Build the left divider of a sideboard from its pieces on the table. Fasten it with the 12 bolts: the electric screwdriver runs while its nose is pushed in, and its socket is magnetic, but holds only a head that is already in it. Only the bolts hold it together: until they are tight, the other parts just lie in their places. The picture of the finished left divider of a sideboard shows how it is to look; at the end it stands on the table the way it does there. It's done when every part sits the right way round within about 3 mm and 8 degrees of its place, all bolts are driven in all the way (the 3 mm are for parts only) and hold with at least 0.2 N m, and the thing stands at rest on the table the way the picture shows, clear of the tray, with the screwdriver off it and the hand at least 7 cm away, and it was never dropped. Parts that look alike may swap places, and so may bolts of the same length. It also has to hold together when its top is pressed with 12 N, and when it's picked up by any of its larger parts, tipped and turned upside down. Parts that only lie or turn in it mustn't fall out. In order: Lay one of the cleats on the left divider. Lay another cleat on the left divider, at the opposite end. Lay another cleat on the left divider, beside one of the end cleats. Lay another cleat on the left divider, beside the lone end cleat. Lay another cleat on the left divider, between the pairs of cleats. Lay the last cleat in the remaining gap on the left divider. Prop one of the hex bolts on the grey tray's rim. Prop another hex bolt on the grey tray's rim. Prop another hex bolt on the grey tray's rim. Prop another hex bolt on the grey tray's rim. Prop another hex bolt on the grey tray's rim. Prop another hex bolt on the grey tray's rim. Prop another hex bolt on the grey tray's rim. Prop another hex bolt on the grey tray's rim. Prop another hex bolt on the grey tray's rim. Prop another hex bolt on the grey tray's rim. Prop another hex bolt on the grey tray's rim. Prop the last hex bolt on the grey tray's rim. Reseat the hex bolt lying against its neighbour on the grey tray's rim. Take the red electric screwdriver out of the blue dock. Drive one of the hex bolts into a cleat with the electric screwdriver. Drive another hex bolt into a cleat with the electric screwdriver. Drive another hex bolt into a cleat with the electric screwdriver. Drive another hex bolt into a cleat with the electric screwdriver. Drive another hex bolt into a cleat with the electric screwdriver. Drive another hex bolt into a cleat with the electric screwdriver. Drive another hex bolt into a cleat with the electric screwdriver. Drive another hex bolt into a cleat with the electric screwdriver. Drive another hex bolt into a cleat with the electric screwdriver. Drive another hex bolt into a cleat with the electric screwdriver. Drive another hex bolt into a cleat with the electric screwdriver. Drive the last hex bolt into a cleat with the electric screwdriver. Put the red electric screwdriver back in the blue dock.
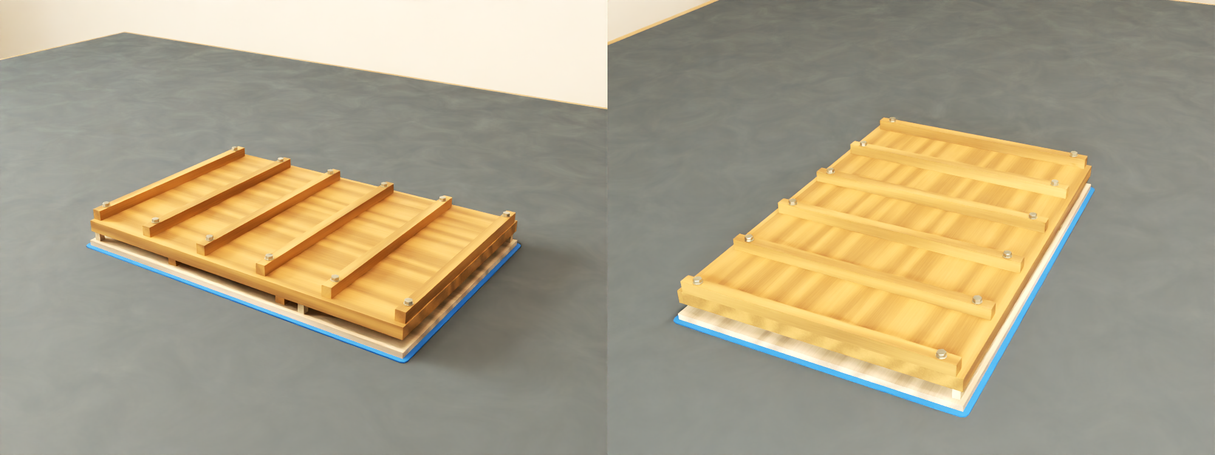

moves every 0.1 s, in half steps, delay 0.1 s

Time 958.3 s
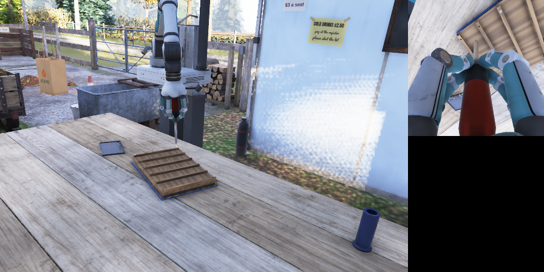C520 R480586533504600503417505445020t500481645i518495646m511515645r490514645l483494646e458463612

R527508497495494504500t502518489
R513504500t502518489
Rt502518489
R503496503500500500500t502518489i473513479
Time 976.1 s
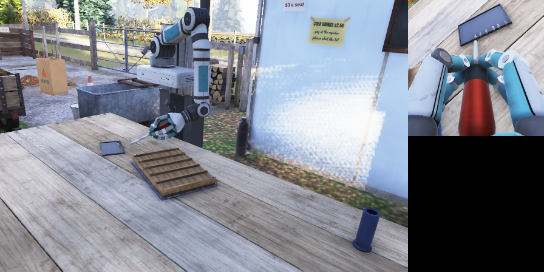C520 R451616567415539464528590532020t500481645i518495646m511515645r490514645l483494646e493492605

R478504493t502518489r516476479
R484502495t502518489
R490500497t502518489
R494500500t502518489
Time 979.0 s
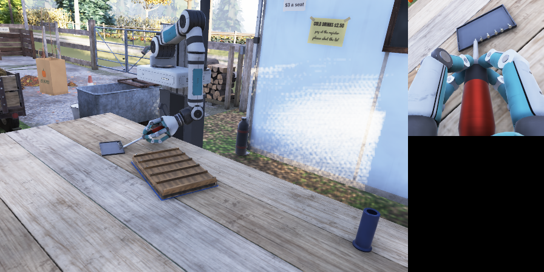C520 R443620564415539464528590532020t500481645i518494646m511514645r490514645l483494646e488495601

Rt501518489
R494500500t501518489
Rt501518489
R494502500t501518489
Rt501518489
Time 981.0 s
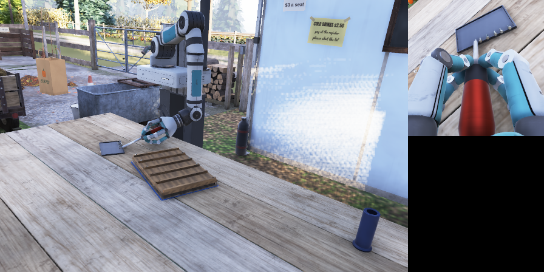C520 R442621564415538464527591532020t500481646i518494646m511514645r490514645l483494646e488496600

R500500500t501519489m486483487r516477480
R507496502t501518489m487483487
R510490505t501518489i472509480
R510486505t501518489i473509480l527507481
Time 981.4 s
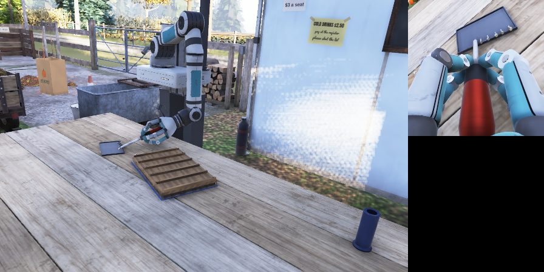C520 R441620564414538464527591532020t500481646i518494646m510514646r490514645l483494646e487496599

R508480504t501518489m487483487
R506472504t501518489r516477481
R504470505t501518489l527507482
R504470505t501518489
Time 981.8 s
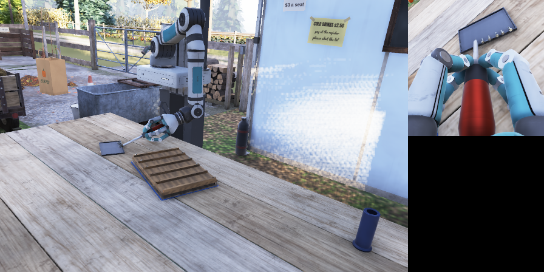C520 R444617564415539464528590532020t500481646i518494646m510514646r490514645l483494646e488492602

R501478504t501518489i473508480
Rt501518489
Rt501518489
R501498502t501518489
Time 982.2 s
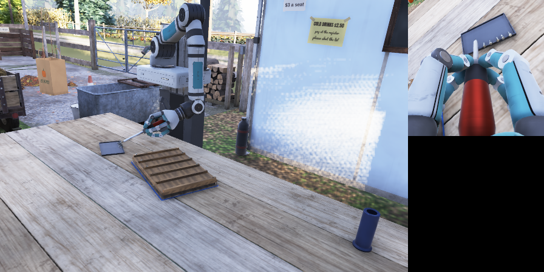C520 R444613565415539464528590532020t500481646i518494646m510514646r490514645l483494646e487488604

Rt501518489
Rt501518489
Rt501518489
Rt501518489
Rt501518489
Rt501518489
Rt501518489m488483487
Rt501518489
Rt501518489
Rt501518489
Rt501518489
Rt501518489
Rt501518489
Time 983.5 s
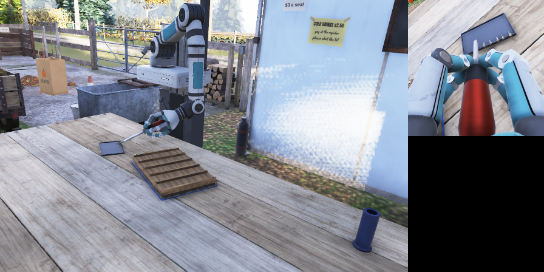C520 R444613565415539464528590532020t500481646i518494646m511514646r490514645l483494646e487488604

Rt501518489
Rt501518489
R502490499499502498500t501518489
R509462490501510491500t501518489
R518436479504518482500t501518489
R540432467509522470500t501518489
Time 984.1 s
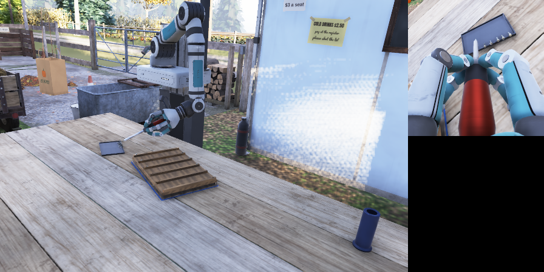C520 R445610564415541467531589532020t500481646i518494646m511514646r490514645l483494646e486484605

R559440461514526459500t501518489
R564442459517524452500t501518489
R558444459517520445500t501518489
R549448464515516440500t501518489
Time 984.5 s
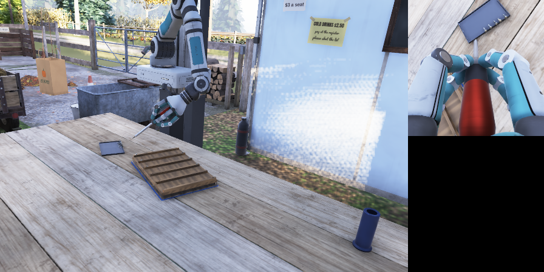C520 R457597556426566487560573531020t500481646i518494646m511514646r490514645l483494646e477469613

R544454468513510439500t501518489
R540462474511506439500t501518489
R537470479507502440500t501518489
R537478483504498444500t501518489
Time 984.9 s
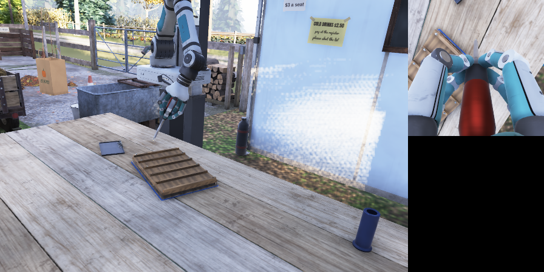C520 R468588549462592500588536531020t500481646i518494646m510514646r490514645l483494646e466460619

R536484488500496449500t501518489
R527498491499498466500t501518489
R517508494501498483500t501518489
R512510498501498491500t501518489
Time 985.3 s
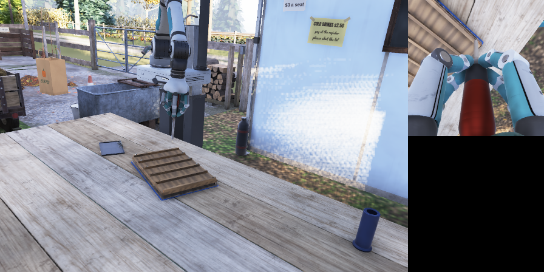C520 R476586546496600501594504533020t500481646i518494646m510514646r490514645l483494646e460457621

R506506500500500494500t501518489
R503502501499500496500t501518489
R501500504t501518489l526508482
R501498504499500498500t501518489
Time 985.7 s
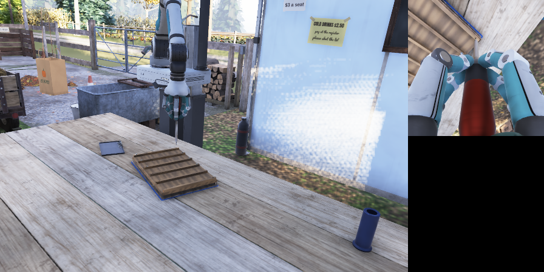C520 R478588545501600501594499533020t500481646i518494646m510514646r490514645l483494646e460458619

Rt501518489
Rt501518489
Rt501518489
Rt501518489
Rt501518489
Rt501518489
Rt501518489
Rt501518489
Rt501518489
